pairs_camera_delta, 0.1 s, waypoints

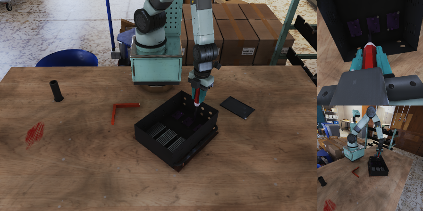R 171 -35 1112, -1 74 67, -73 -47 50, 27. Camera 897, 0 -74 -67

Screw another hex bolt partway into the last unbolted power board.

position x=+0 y=-3 z=-2 rotation rx=+0.0 ry=+0.3 rz=-0.3 grip=-27
